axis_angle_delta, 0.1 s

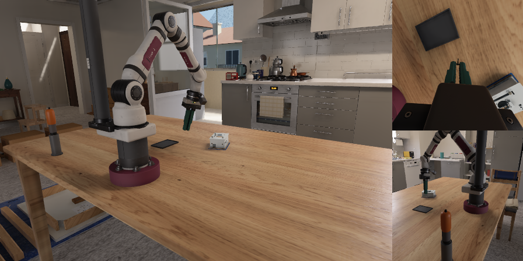R 366 82 87, -13 23 -97, 90 -39 -21, 6. Camera -507 -701 372, 74 62 -25, 63 -77 -3

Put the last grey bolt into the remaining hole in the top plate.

position: 0.7 -1.0 0.2; rotation: 0.06 0.28 -0.96 12.5; gripper: 0.0
